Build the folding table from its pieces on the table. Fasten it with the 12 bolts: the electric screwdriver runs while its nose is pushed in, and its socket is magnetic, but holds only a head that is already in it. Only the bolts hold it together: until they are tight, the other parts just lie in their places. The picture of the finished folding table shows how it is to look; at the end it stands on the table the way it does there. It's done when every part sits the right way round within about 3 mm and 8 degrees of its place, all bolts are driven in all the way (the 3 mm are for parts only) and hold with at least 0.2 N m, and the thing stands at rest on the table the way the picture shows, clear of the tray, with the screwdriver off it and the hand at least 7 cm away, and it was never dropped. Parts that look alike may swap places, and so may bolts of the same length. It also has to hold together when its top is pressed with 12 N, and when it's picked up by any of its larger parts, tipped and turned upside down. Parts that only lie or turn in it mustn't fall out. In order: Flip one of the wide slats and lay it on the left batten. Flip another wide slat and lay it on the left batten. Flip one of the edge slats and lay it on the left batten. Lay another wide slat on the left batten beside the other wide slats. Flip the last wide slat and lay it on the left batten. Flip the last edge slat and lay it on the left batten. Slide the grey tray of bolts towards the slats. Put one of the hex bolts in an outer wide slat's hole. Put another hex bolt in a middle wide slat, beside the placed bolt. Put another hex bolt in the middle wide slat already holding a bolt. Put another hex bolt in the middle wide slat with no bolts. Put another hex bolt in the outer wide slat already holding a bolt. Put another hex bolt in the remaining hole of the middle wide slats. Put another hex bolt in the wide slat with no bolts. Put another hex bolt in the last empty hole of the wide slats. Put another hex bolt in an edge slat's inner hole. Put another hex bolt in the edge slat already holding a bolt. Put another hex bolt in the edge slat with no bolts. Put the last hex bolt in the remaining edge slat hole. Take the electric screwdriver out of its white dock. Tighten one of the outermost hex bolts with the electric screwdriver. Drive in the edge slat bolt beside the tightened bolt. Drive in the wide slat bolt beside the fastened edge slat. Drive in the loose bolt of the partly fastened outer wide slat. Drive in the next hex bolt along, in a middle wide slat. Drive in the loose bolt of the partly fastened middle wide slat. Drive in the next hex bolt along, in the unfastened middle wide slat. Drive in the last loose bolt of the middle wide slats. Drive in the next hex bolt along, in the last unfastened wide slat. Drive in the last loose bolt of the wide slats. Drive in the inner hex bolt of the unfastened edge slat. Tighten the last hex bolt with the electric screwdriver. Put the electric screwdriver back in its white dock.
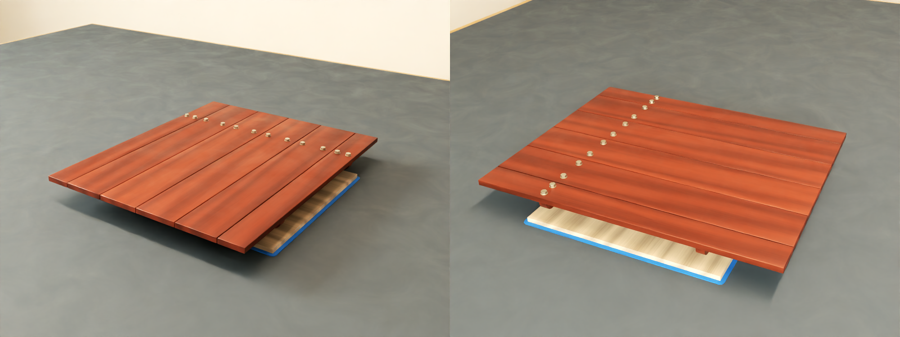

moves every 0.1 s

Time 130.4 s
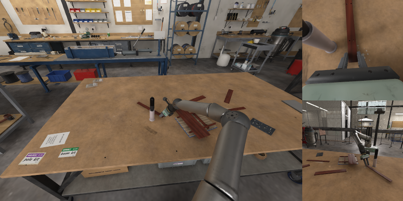C536 R523666425458582539569500573028e588589333

R514499464499510500500
R514499464499509500500
R514500465500509500500
R513500464500510500500
R512500464499509500500
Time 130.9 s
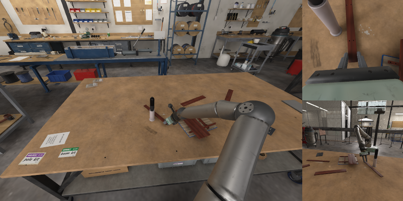C536 R531666405466582546581501558028e586567320

R512501464499509500500
R513501464500510500500
R513501464500510500500
R514500465500509500500
R515500467499509499500
